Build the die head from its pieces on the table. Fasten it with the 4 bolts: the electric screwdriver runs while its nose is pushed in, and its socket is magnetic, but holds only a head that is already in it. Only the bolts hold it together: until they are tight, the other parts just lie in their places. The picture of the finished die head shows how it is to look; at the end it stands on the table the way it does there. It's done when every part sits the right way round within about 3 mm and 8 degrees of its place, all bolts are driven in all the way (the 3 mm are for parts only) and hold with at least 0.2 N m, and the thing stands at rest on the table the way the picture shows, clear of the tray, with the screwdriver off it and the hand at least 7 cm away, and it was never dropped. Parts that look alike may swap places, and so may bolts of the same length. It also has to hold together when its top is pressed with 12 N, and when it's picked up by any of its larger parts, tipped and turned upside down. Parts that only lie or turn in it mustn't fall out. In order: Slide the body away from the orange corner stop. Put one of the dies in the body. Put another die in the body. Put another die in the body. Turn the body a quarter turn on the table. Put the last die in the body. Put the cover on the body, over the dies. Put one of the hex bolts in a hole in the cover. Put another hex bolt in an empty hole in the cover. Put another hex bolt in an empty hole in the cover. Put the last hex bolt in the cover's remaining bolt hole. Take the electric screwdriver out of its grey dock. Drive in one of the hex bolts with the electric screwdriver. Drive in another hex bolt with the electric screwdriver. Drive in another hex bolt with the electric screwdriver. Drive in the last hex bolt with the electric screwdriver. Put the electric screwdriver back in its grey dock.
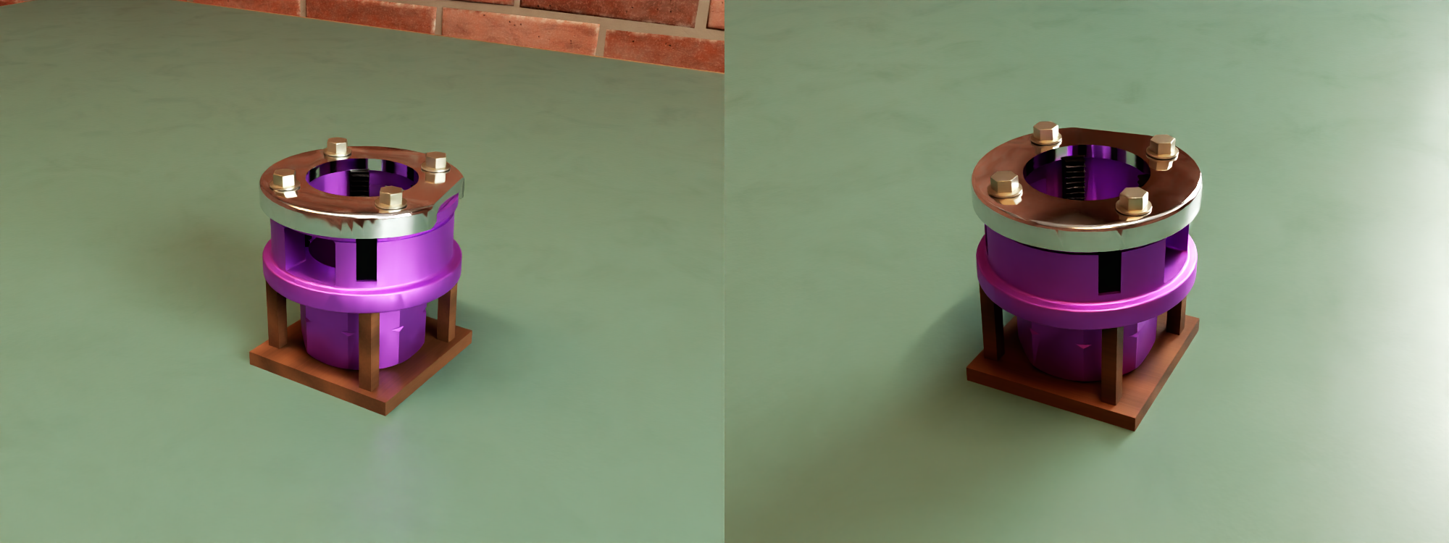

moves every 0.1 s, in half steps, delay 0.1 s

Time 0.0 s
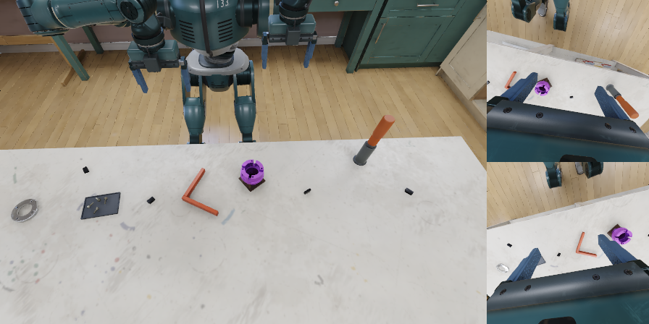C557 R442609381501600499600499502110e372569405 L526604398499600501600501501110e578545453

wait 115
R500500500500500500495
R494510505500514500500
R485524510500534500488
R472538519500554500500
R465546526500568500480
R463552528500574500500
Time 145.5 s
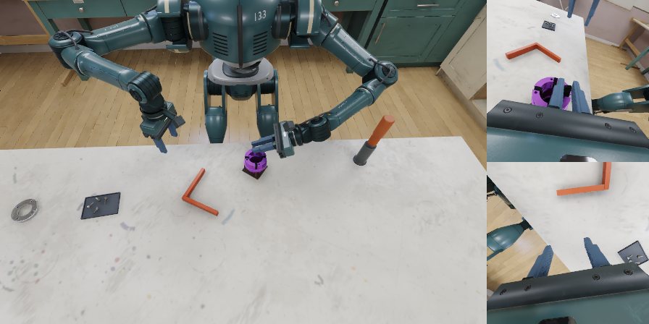C557 R435649365499600500468499405060e373594408 L502659366407536500498495600015e610626413

L506502499501498526500
L506502499501500524500
L506504499502500520500
L504506500502500516500
L504508500501500510500
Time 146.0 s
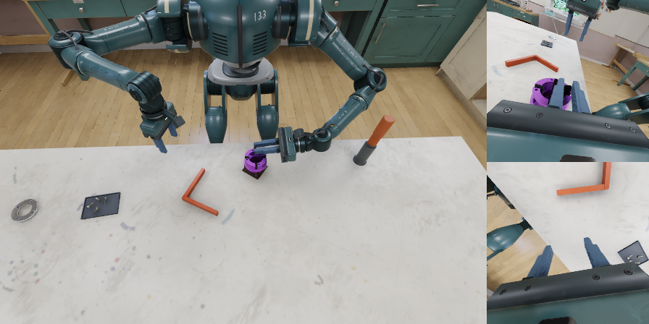C557 R434649365499600500468499405060e373594408 L504659366401515499498493600015e608636420

L504508500500500504500
L502508500
L502506502500500500500
L502506502500500502500
hold
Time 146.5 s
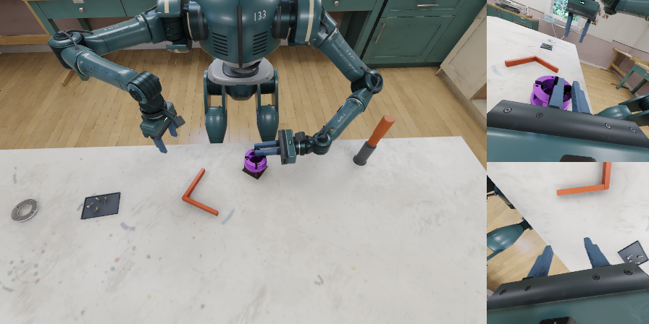C557 R434649365499600500468499405060e373594408 L504661366401511499498493600015e607639422

hold
hold
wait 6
L500500502
hold
hold
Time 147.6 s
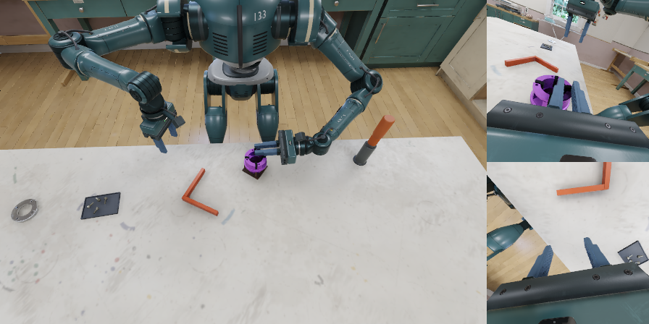C557 R435649365499600500468499405060e373594408 L504661366401510499498493600015e607640422

hold
hold
hold
hold
hold
hold
L500502502
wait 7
L500500502500500500514
L500500502500500500506
hold
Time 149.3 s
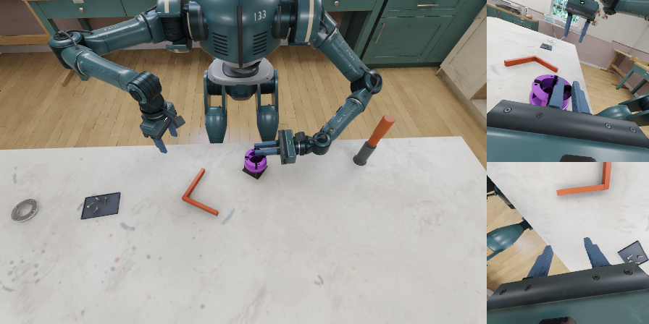C557 R434649365499600500468499405060e373594408 L504661367401510499498493600018e607640422

hold
hold
hold
hold
hold
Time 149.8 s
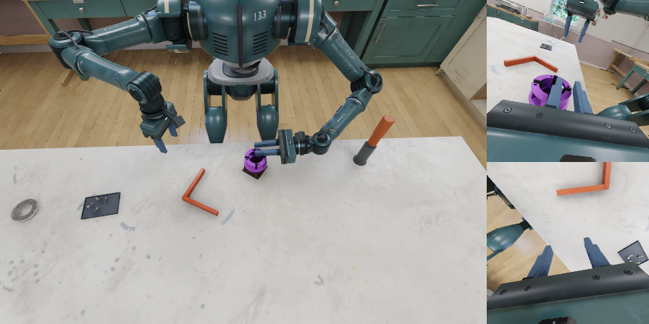C557 R434649365499600500468499405060e373594408 L504661367401510499498493600021e607639422

hold
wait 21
L498486500502500496500
L498466500505500489495
L498456500511498473500
L500462500517496452491e525398451
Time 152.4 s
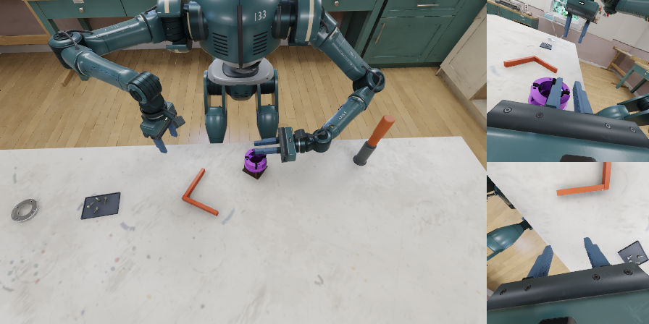C557 R435649365499600500468499405060e373594408 L504658367401514499498491600019e609636421

L504478500522492441500
L510496501524488437497
L512506501523484435500
L514510501523482433495
L514510501521478433500
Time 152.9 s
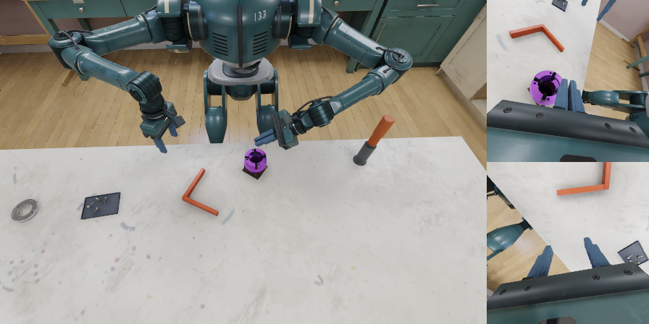C557 R435649365499600500468499405060e373594408 L505653367422562500481477596004e611610407

L516508500519472436500
L516504500516468440500
L514502499512468442500
L512502499509470449500e431448453
L510500501508474457500
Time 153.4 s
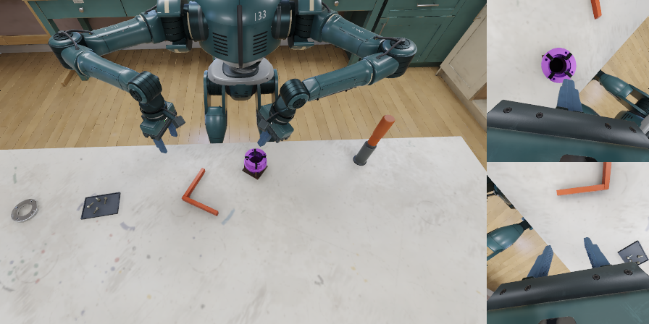C557 R435649365499600500468499405060e373594408 L510655368475597499443485581000e592591389

L510498501504478465500
L508500501501484474500
L504500500500490484500
L500500500
hold
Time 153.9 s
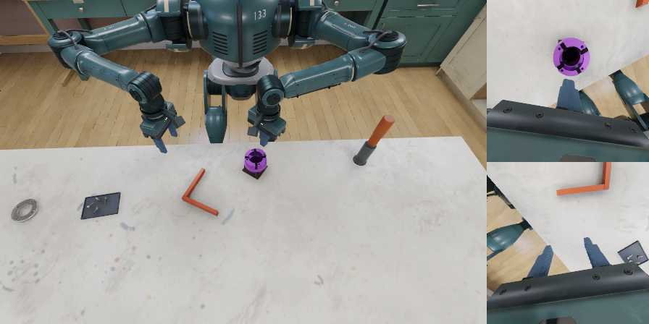C557 R434649365499600500468499405060e373594408 L512655368499600500429500570000e584586385

hold
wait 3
L496502498500498500500
L481506492500490500500
L462512486500482500500
L448514479500476500500
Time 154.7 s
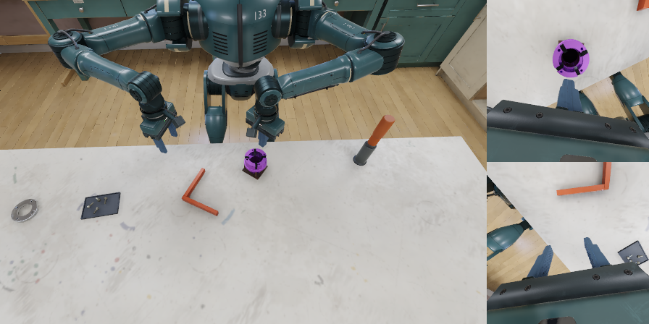C557 R435649365499600499468499405060e373594408 L510655367500600500426500568000e581586384

L441514476500472500500
L443514478500474500500
L450512481500476500500
L460510484498480500500
L470508487498486500500
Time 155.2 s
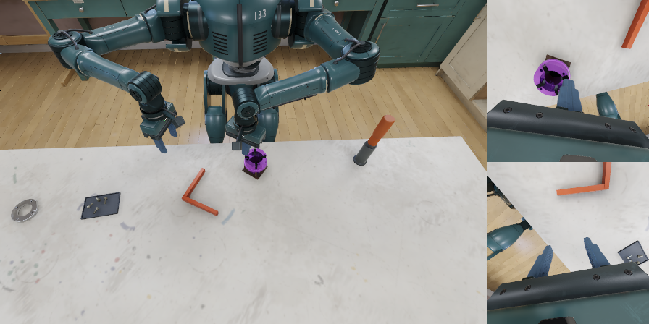C557 R434649365499600500468499405060e373594408 L494659361500600501412500547000e564590378

L485506494
hold
hold
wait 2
L500502498
L502510500
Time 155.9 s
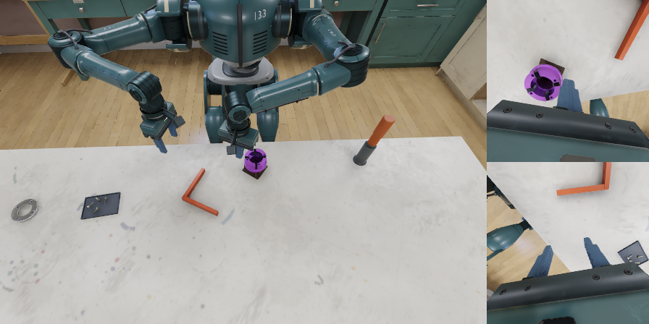C557 R435649365499600500468499405060e373594408 L492660360500600500410500543000e562590378

L502516502
L502518500
L502518500
L502516500
L502510498
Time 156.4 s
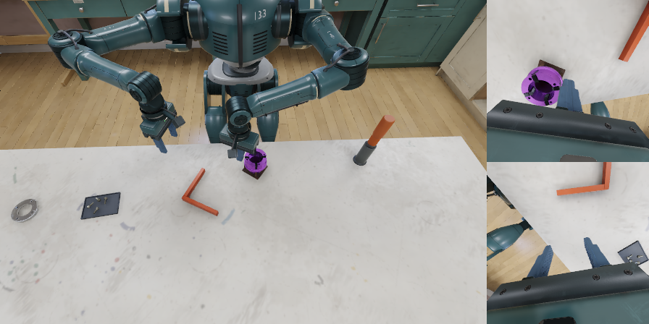C557 R434649365499600500468499405060e373594408 L492665360500600500410500543000e562592378

L502506498
L502504500
L504502500
L504500500
L504498500
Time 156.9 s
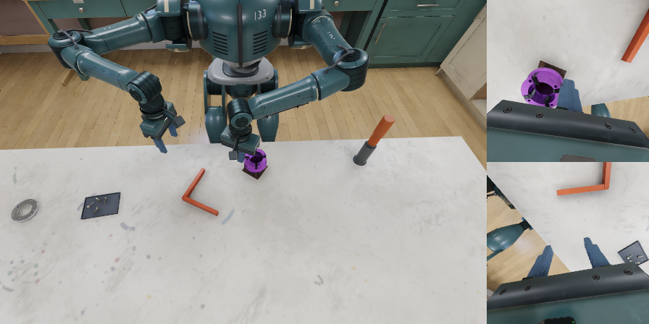C557 R435649365499600500468499405060e373594408 L493666360500600500410500543000e563593378

hold
L502500500
hold
L502502502
hold
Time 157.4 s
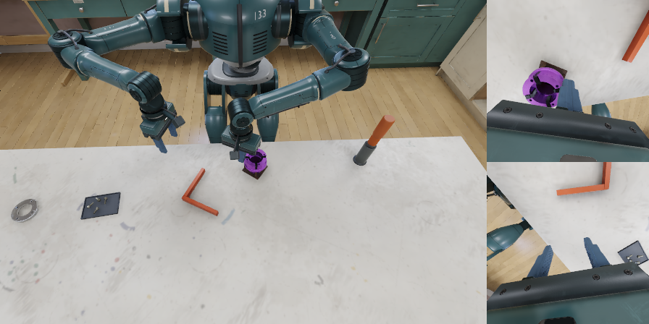C557 R434649365499600500468499405060e373594408 L493666360500600500410500543000e563593378

hold
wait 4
L498492500
L490476501
L488464499
L492462499
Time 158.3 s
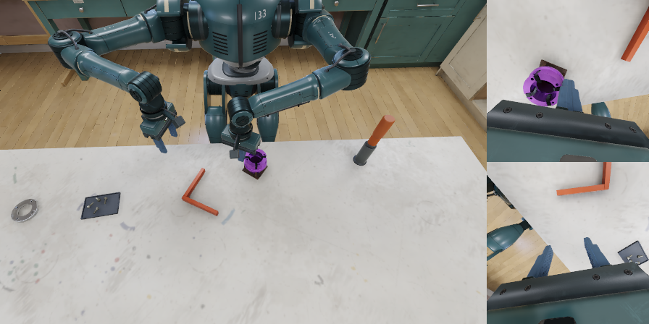C557 R435649365499600500468499405060e373594408 L493664360500600500410500543000e563592378

L496472498
hold
L500498500
hold
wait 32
L502498500500500500514
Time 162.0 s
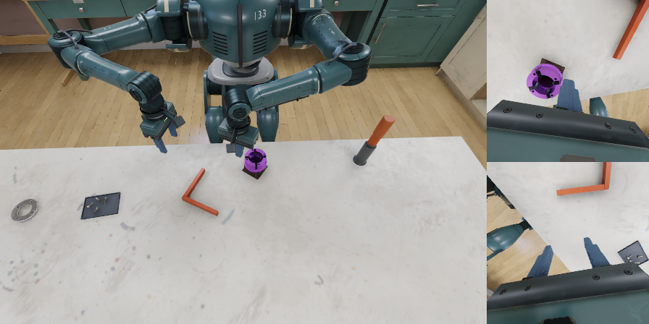C557 R435649365499600500468499405060e373594408 L491658360500600500410500543000e562589378

L514486501500506500506
L532470501500516500510e531478509
L555462502500522502500
L575460506500522500510
R502500500 L587460507500522500500
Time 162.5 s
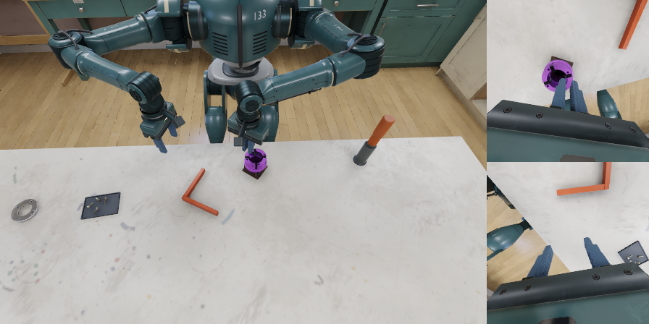C557 R434649365499600500468499405060e373594408 L503650360499600499417500555015e574585382

L591464508500520500506
L592464510502520500500
L590460511502520498507
L589460509500520498500
L589462507500520500506
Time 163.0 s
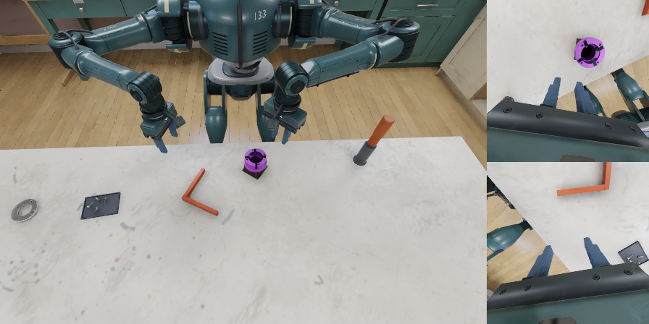C557 R435649365499600500468499405060e373594408 L528640363499600499429500571029e596582393

L589462507502518500500e562492558
L591462507502518498507
L591462507500520498500
L591462507500520500506
L591464508502520500500
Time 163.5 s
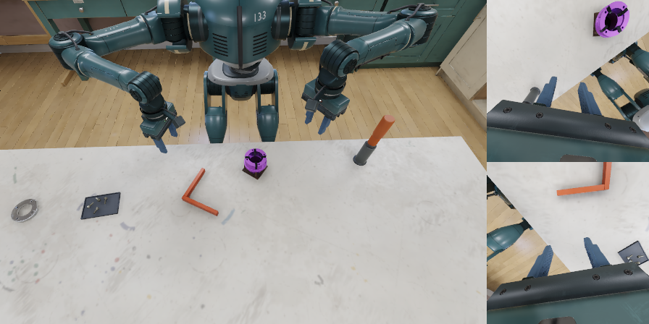C557 R435649365499600500468499405060e373594408 L551630364499600499442500581046e609581407

L591464508502520500506
L589462509500520498500e534502555
L585462509500518498504
L575466508500516498500
L565472507500514500500
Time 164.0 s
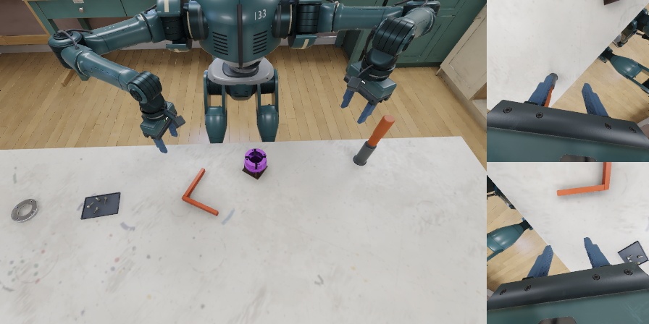C557 R435649365499600500468499405060e373594408 L575620367499600500458500591058e620583422

L551478507500510500500
L537484504500508500500
L520490502
L508496499500502498505
hold
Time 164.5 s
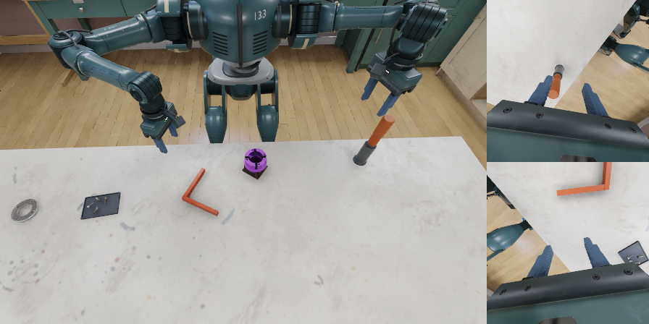C557 R435649365499600500468499405060e373594408 L585615368498600499465500594058e622585428

hold
L498500500502500500497
hold
hold
hold
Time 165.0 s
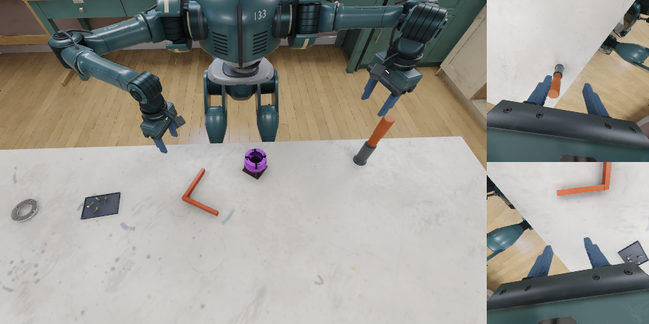C557 R435649365499600500468499405060e373594408 L585615368499600500465499594060e622584428

hold
L500500500
hold
B500498500
B500494500
B500489500
B500484500
B500480500
B500477500
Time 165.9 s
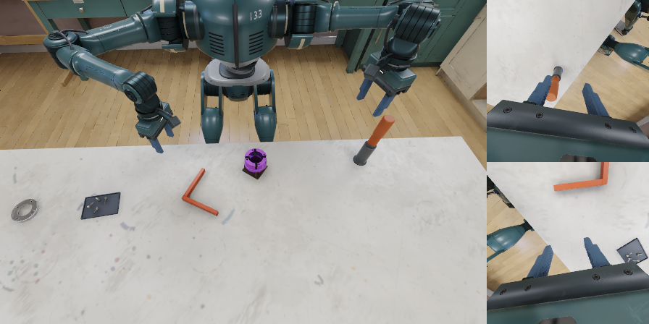C557 R430649365499600500468499405060e369594408 L581615368499600500465499594060e618584428

L500500500 B500473500
B500470500
B500468499
B500466499
B500464500
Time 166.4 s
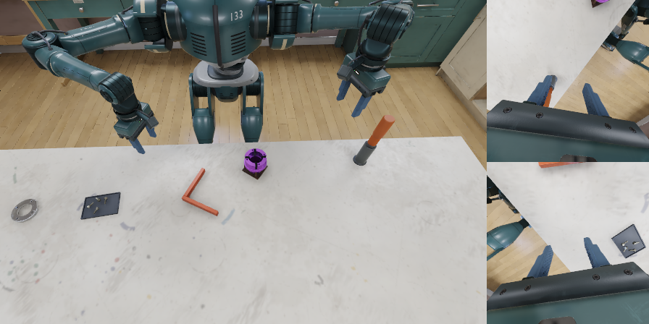C557 R415649365499600500468499405060e353594408 L566615367499600500465500594060e603584427

B500463500
B500462500
B501463500
B501464500
B500465500
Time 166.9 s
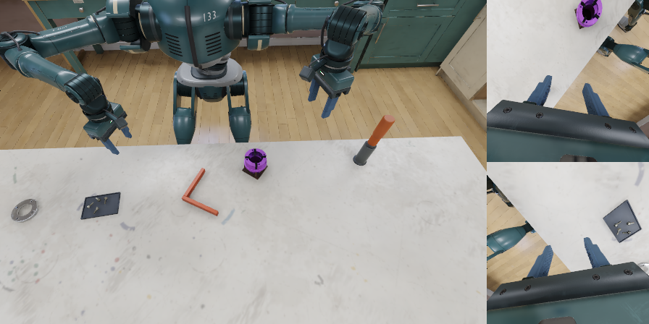C557 R395649364499600499468499405060e333594407 L545615367499600500465500594060e582584427

B500467500
B500469499
B500472499
B500474500
B500478500
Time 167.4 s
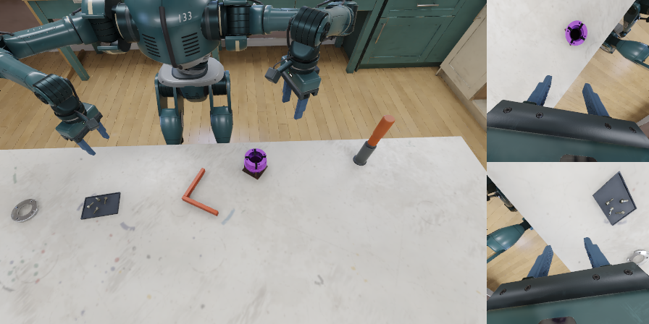C557 R377649364499600500468499405060e315594407 L527615367499600500466499594060e565584426

B500482500
B500487500
B500491500
hold
hold
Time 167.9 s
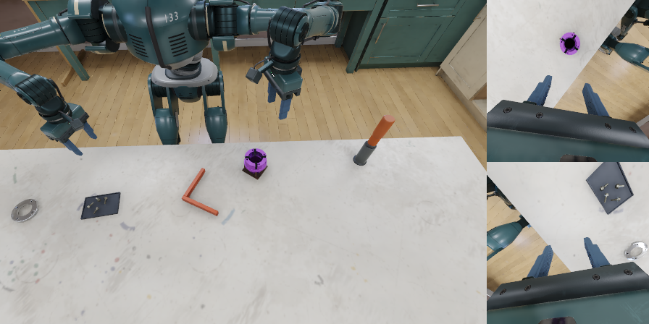C557 R368649364499600500468499405060e306594407 L518615367499600500466500594060e556584426

hold
hold
hold
hold
hold
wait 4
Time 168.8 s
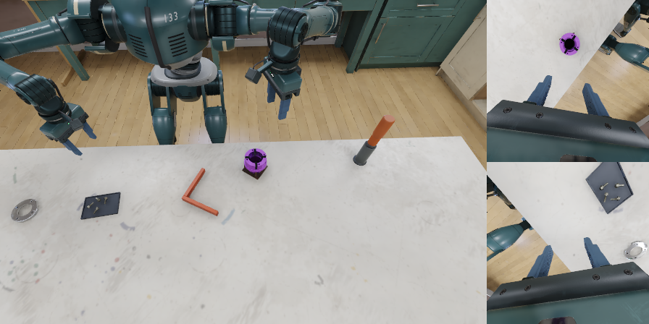C557 R368649364499600500468499405060e306594407 L518615367499600500466499594060e555584426

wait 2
R496502496500498500505
R478508484500490500500
R456516468500482500513
R436524450500474500500
R423530438500468500508
R417530436500468500500
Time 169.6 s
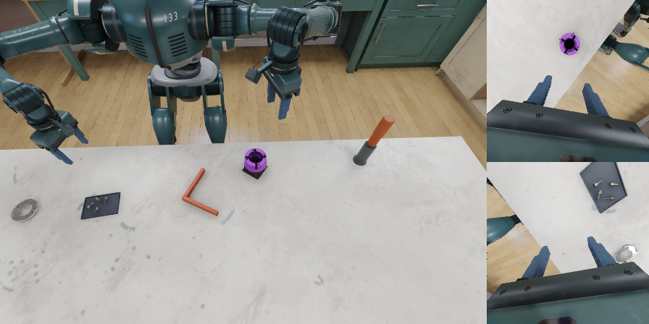C557 R357653356500600500483499401077e304596410 L518615367499600500466500594060e555584426

R417528440500466500509
R420526442498466500500
R421528442498466500508
R421530440500466500500
R423530440500466502507
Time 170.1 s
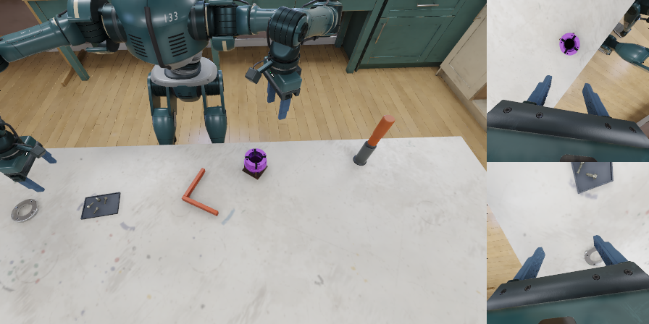C557 R335661339500600500515500401097e306599408 L518615367499600500466500594060e555584426

R423530440498468502500
R425528441498470500504
R436524448498474500500
R451520457498478500500
R462518466498484500500
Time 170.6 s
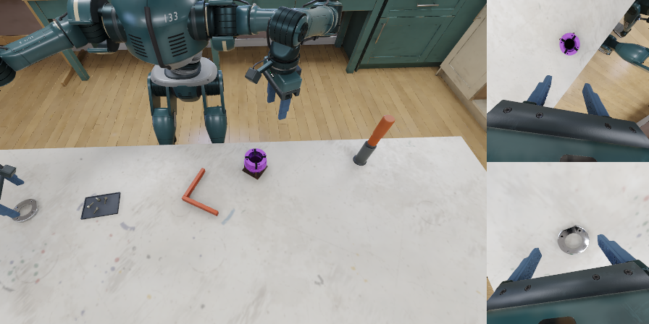C557 R316668325500600500539500408108e312603400 L518615367499600500466500594060e555584426

R471516473498490502500
R484510486500494502500
hold
hold
hold
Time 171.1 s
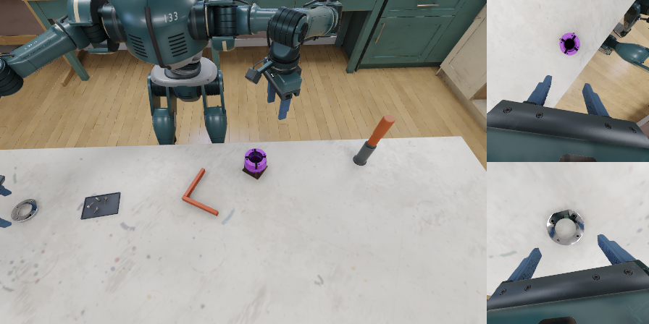C557 R310671320500600500548500412108e318605394 L518615367499600500466500594060e555584426

hold
hold
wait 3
R508506503500500500495
R521516510
R526526513500500500494
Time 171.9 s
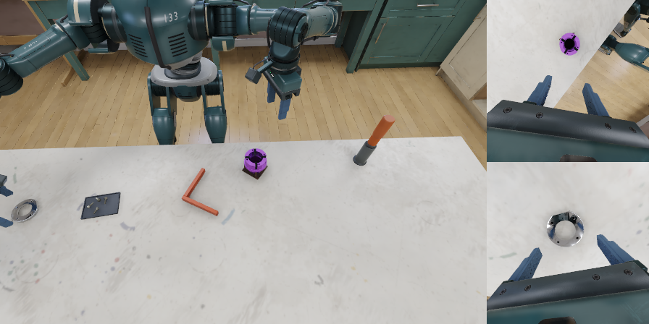C557 R311672320500600499548500412103e318605395 L518615367499600500466499594060e555584426

R521532512
R515532508
R506524503
R500514500
R500510500
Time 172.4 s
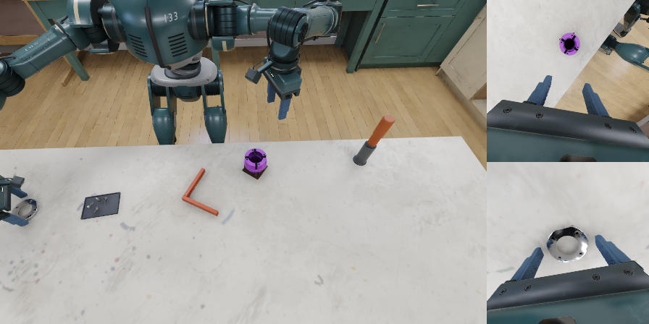C557 R315679323500600499547500412100e316608397 L518615367499600500466499594060e555584426

R500506500
R500504500
hold
hold
R500500500500500500460
R500500500500500500460
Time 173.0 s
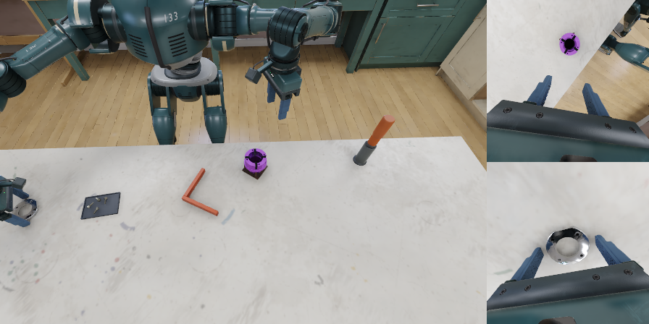C557 R315681323500600499547500412100e317609396 L518615367499600500466500594060e555584426

R500500500500500500460
R500500500500500500460
R500500500500500500460
R500500500500500500490
R500500500500500500490
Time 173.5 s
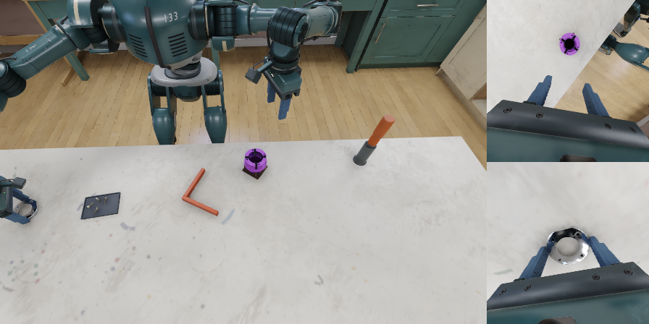C557 R315681323500600499547499412079e317609396 L518615367499600500466500594060e555584426

R500500500500500500490
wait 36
R498482500e494484503
R496458500
R498428500500504500500
R500410504500508500500
R519412510500512500500
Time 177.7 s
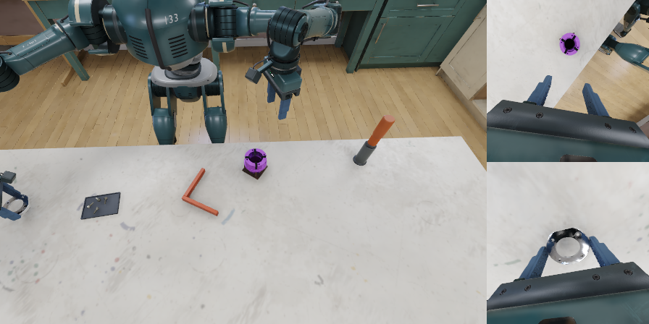C557 R315667323499600499545499411079e314602398 L518615367499600500466500594060e555585426

R546424517500516500500
R571448525500520500500
R586474531500522500500
R594490534502524498500
R596496536502524498500
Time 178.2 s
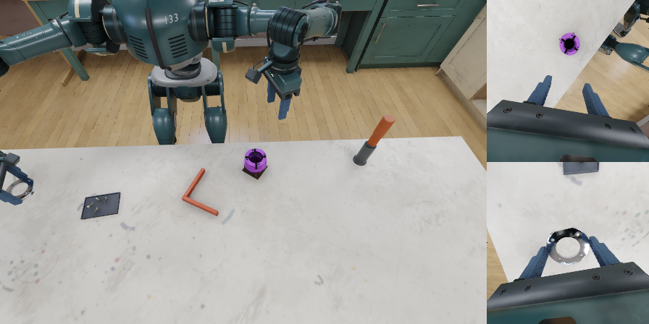C557 R331655329499600499530499404079e310597402 L518615367499600500466499594060e555585426

R597498538500524498500
R597498538500524500500
R594498536500522500500
R592496537500522500500e516492482
R590498537502524498500
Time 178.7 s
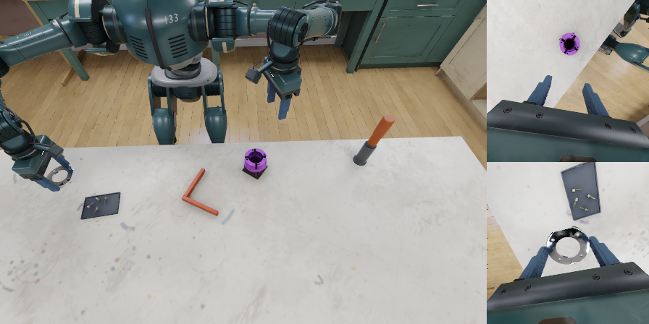C557 R357654339499600499508499400079e312596400 L518615367499600500466499594060e555585426

R586498533502524498500
R577500528500520500500
R567498525500516500500
R552498521500514498500
R540498516500510500500
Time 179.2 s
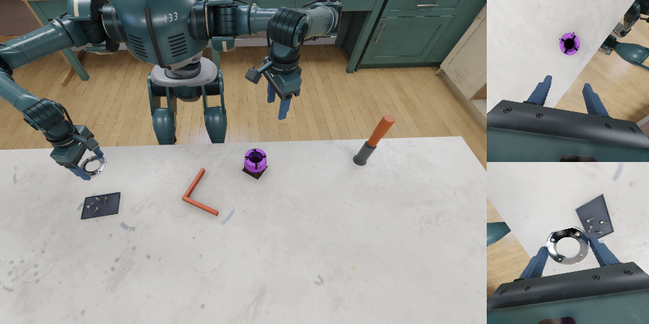C557 R379654348499600499487499401079e319596393 L518615367499600500466499594060e555585426

R525498509500506500500
R510498503
hold
hold
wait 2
B500503500
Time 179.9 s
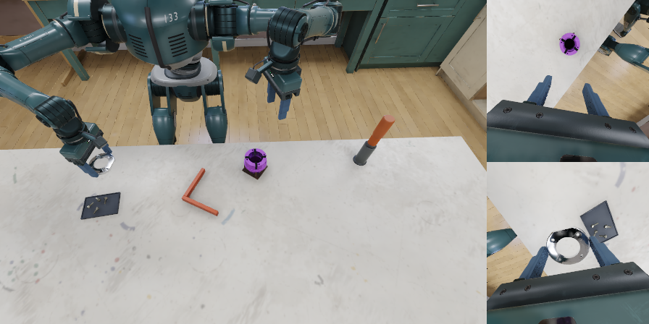C557 R383654349499600499485499401079e321596392 L518615367499600500466500594060e555585426

B500508500
B500513500
B500518500
B500522500
B500526500
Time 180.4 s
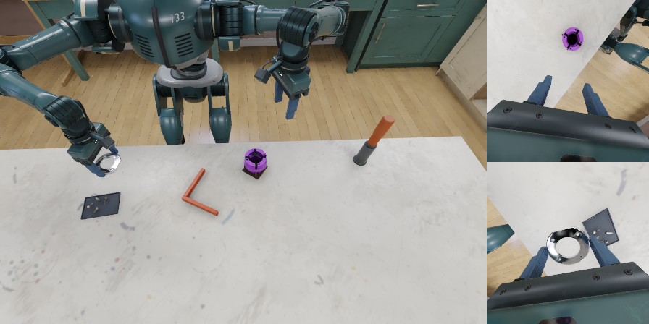C557 R389654349500600499485499401079e326596392 L525615367499600500466500594060e561585426

B500530500
B499533500
B499534500
B500535500
B500536500
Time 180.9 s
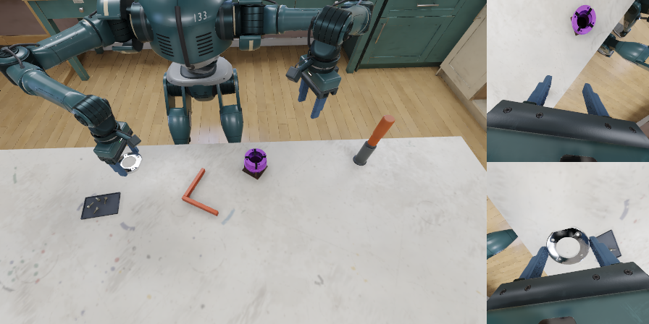C557 R407654350499600499485499401079e343596392 L542615367499600500466500594060e577585427

B500536500
B500536500
B500534500
B500531500
B500528500
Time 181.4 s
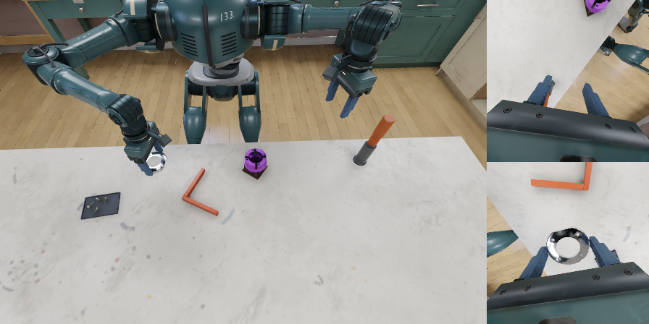C557 R426654350499600499485499401079e362596392 L562615367499600500466499594060e597585427

B499525500
B499521500
B500516500
B500511500
B500506500
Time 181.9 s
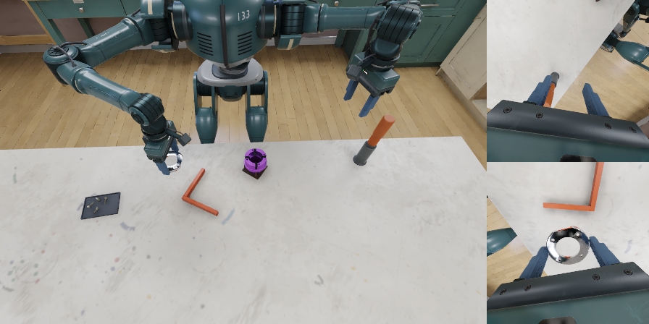C557 R438654350499600499485499401079e375596393 L573615367499600500466499594060e610585427

hold
hold
hold
hold
hold
hold
